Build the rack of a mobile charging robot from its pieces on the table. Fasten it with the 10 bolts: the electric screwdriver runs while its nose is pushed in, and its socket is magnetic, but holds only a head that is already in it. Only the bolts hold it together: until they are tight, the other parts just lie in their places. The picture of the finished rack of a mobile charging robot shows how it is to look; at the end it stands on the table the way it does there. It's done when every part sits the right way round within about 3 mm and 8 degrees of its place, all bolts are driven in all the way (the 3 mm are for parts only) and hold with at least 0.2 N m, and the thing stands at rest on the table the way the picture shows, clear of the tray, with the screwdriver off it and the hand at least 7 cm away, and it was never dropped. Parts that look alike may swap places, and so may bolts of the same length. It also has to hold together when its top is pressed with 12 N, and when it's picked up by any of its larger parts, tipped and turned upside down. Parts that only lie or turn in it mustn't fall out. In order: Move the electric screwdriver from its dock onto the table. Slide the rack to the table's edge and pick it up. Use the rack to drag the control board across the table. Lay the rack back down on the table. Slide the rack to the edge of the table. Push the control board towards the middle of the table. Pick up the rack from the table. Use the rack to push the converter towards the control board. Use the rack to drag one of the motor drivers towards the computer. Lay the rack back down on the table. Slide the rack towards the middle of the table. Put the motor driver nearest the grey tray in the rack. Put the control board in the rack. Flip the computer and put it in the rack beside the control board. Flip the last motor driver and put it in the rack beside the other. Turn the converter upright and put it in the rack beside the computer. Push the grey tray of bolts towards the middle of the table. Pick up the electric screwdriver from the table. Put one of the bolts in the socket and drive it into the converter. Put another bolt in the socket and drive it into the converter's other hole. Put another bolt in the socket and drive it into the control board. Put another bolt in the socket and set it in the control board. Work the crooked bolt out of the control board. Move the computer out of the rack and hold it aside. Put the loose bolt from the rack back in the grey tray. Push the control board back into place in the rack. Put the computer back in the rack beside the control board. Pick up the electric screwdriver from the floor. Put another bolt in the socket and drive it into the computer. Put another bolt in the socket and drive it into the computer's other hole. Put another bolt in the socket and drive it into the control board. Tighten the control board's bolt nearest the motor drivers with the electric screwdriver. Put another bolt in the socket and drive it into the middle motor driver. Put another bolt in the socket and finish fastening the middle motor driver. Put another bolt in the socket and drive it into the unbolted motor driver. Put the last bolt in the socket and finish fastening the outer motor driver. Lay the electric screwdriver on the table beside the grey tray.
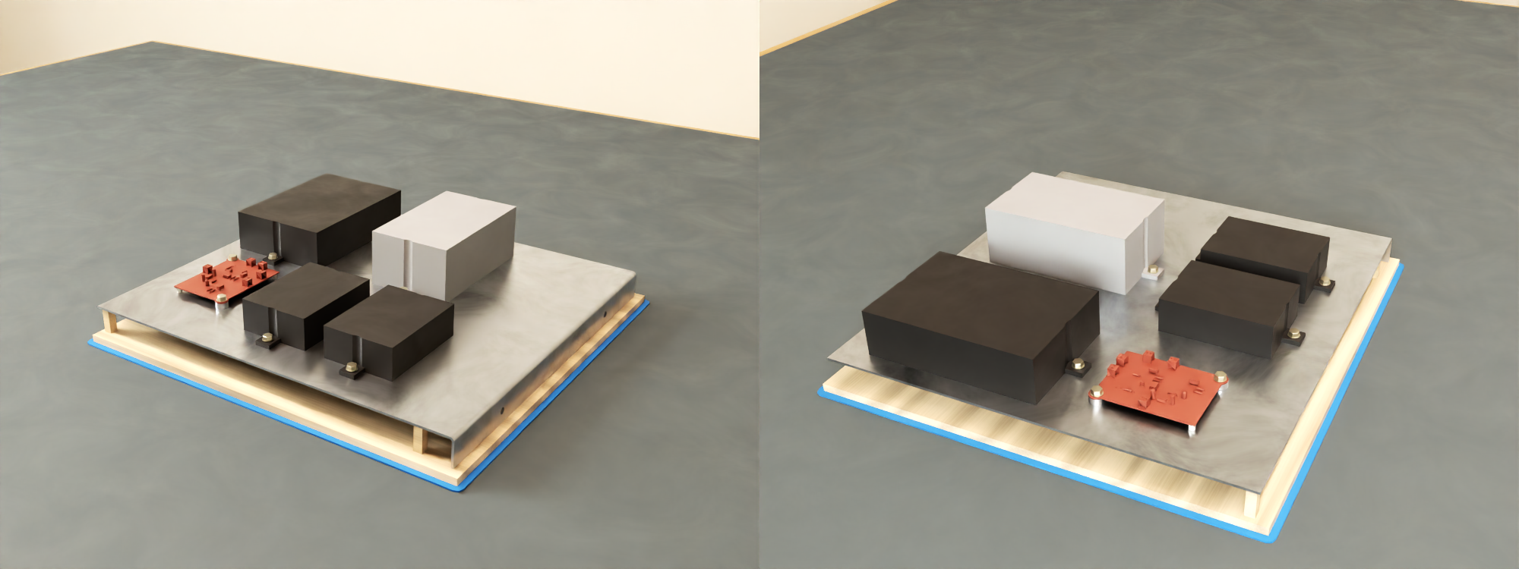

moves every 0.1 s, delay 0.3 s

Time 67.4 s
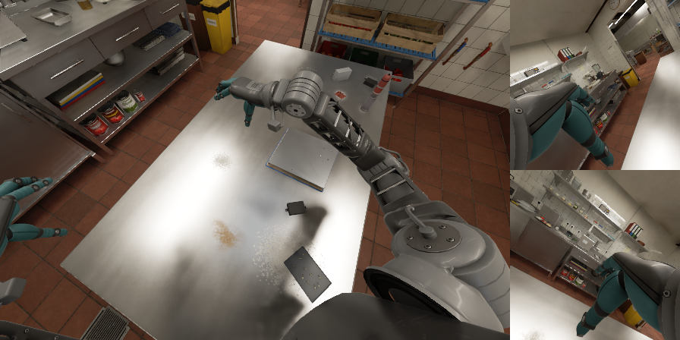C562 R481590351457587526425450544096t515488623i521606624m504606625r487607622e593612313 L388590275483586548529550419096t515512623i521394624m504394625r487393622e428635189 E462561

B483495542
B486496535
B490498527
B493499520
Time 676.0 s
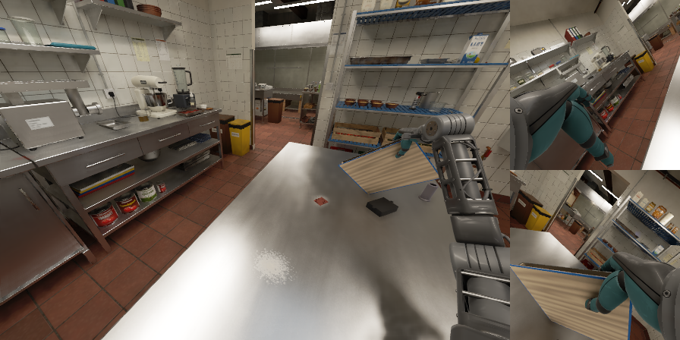C530 R644570409516593533521464591022t515525625i521562625m504561625r487559622e626592303 L385606257479587545535550421096t515512623i522394624m504394625r488393622e405583125 E454530

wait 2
R501504501499500500500t502519495i499493498m500498500
R502505501t504534488i499485495m500494498r500497499
R502505501499500501500t506547478i499477490m501489496r501495498
R502505500499500501500t506547476i499475489m501488495r501494498
Ri499474488
R501505501
hold
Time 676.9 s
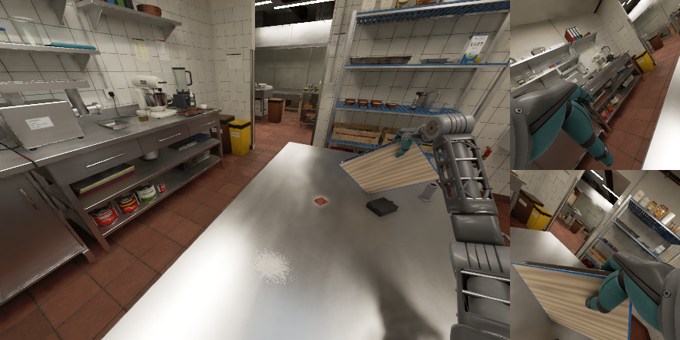C530 R645570408515593532521465591019t516527625i521562625m504560625r487559622e626592303 L385606257479587545535550421096t515512623i522394624m504394625r488393622e405583125 E454530

hold
hold
hold
hold
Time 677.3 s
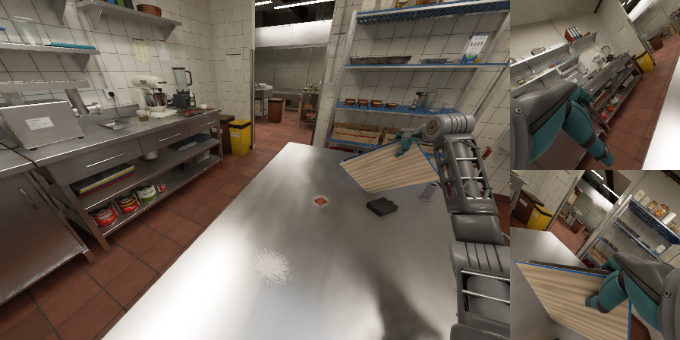C530 R645570408515594532521465591018t516528625i520562625m504560625r487558622e626592303 L385606257479587545535550421096t515512623i522394624m504394625r488393622e405583125 E454530

hold
hold
hold
hold
hold
Rt504546476
hold
hold
hold
hold
hold
hold
hold
Rt503546476
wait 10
Rm500489495
hold
hold
hold
Rt503546476
hold
